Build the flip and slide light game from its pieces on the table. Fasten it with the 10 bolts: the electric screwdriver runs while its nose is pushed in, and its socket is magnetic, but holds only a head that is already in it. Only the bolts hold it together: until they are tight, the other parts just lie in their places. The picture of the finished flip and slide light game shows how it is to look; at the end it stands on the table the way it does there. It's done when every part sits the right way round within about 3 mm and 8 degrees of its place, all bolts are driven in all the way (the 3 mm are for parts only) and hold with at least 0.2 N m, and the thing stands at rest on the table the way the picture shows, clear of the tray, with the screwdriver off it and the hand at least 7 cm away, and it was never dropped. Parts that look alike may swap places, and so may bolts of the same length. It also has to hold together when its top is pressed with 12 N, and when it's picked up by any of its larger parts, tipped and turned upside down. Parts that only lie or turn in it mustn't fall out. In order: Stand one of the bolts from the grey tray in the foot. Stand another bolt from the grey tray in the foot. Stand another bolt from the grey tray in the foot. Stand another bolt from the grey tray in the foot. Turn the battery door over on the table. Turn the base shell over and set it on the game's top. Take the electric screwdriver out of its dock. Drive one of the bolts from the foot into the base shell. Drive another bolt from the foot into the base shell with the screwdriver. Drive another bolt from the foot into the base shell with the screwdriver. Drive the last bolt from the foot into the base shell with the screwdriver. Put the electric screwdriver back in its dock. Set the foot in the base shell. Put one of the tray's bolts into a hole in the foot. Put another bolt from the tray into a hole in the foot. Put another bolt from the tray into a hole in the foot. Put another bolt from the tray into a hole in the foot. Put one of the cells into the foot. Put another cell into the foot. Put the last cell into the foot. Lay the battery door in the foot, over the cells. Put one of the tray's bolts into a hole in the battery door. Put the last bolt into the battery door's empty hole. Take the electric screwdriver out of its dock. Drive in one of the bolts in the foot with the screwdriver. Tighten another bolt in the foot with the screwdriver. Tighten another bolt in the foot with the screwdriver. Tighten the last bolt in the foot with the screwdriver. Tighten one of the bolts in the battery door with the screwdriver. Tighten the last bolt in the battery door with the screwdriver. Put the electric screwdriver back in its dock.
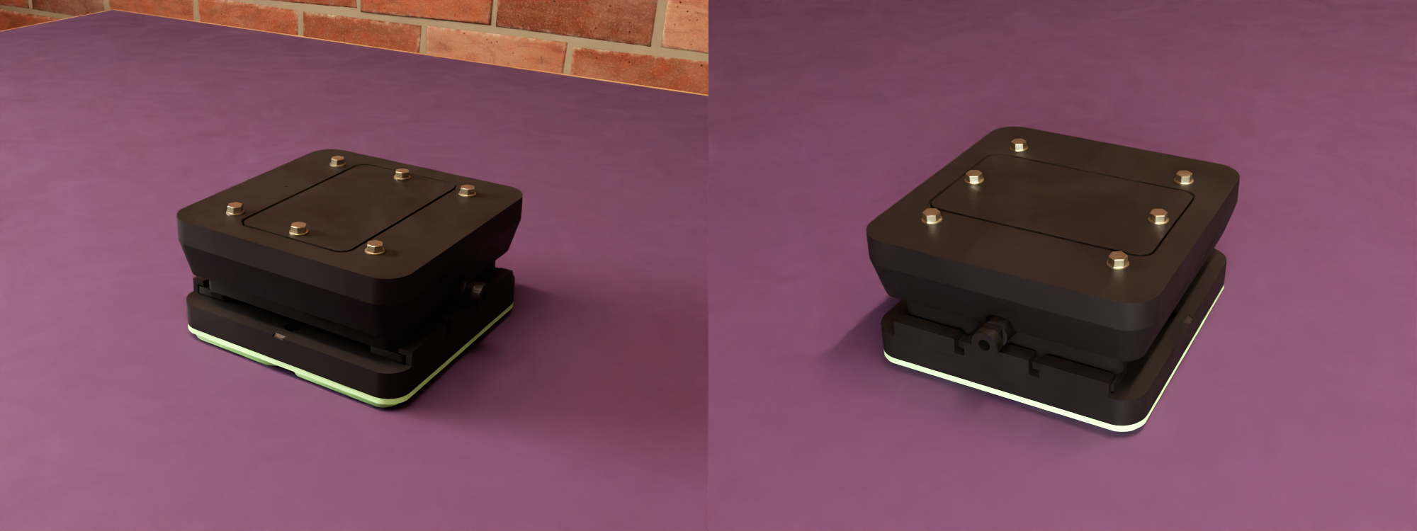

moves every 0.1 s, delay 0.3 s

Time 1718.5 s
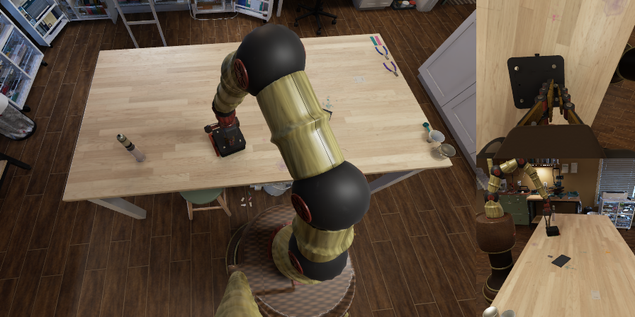C565 R488715372506600504538501407008e511557318

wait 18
R501499499
R501501498
R502503498
R502503498
R501502499
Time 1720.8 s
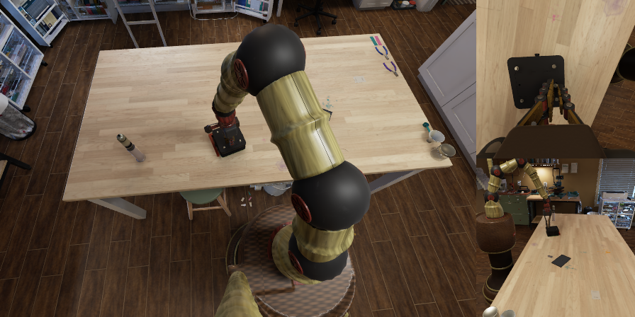C565 R488715372506600504538501407008e511557318

R501501500
R502501500
R502501500
R502501499
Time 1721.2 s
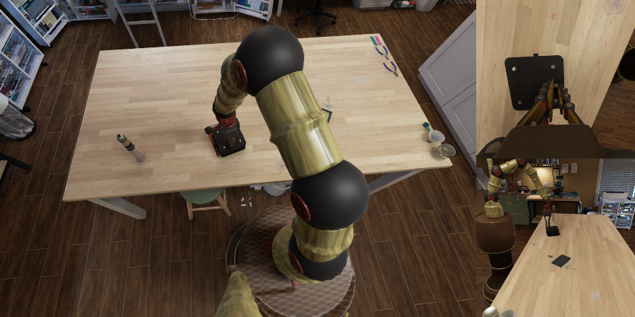C565 R489717371506600504538501408008e510559319

R501500499501500499500
R501500499
R500500499
hold
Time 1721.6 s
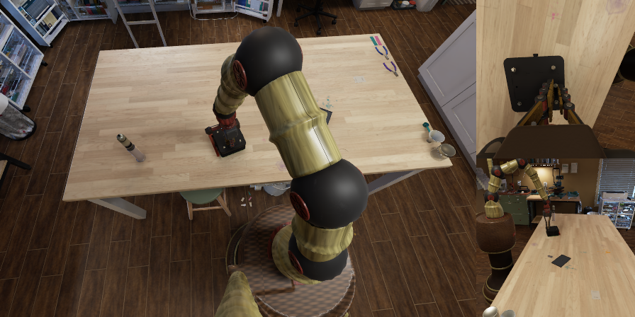C565 R489718372506600504538501407008e510559319

R501499499
hold
hold
R501498500500500501505
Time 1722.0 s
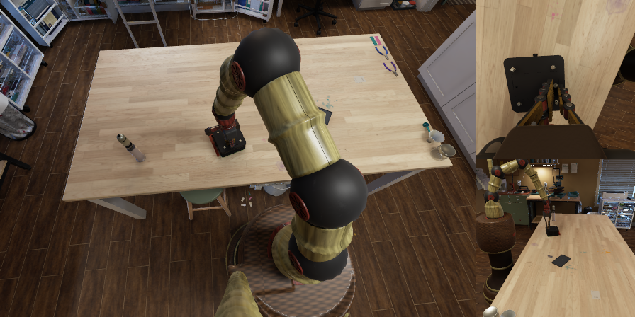C565 R489719372507600504538501408008e510560319

hold
hold
hold
hold
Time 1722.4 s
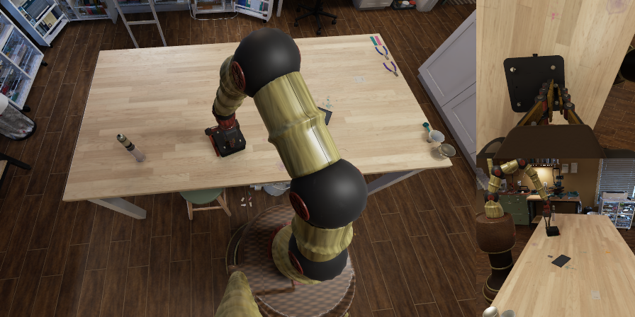C565 R489719372506600504538501407008e510560319

hold
hold
hold
hold
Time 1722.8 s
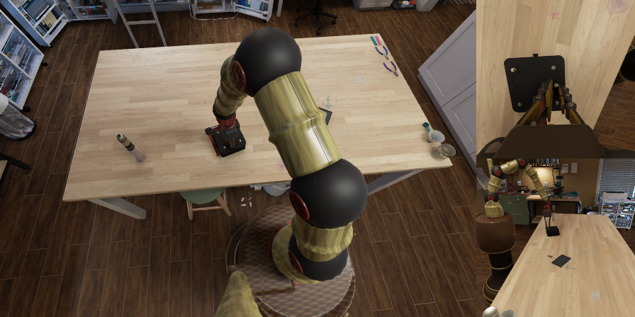C565 R489719372506600504538501407013e510560319

hold
hold
hold
hold
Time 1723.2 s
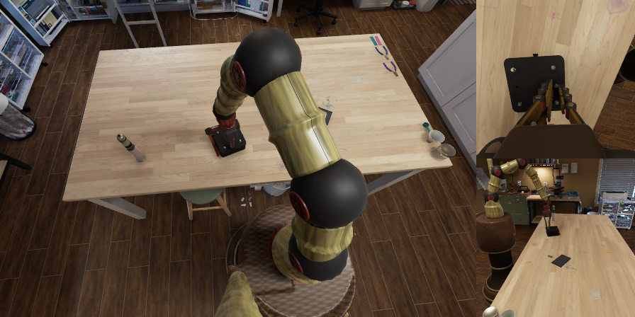C565 R489719372506600504538502408013e510560319

hold
hold
hold
hold
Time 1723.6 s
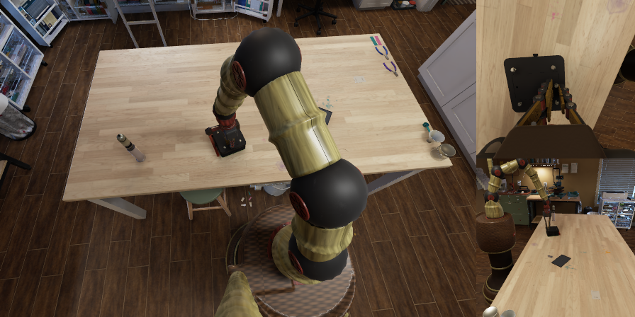C565 R489719372506600504538502408013e510560319

hold
hold
hold
hold
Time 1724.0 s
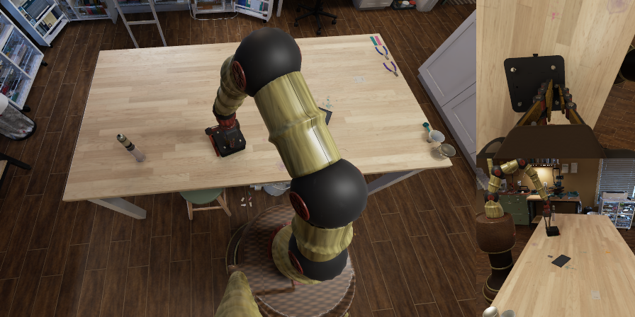C565 R489719372506600504538502408013e510560319

hold
hold
hold
hold
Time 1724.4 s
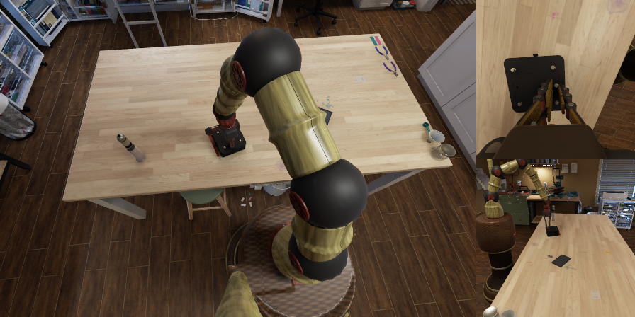C565 R489719372506600504538502408013e510560319

hold
hold
hold
hold
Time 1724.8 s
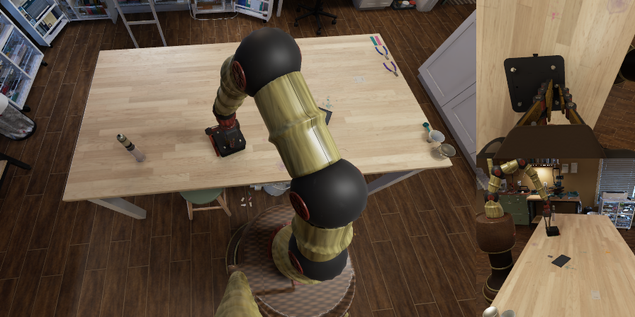C565 R489719372506600504538502408013e510560319

hold
hold
hold
hold
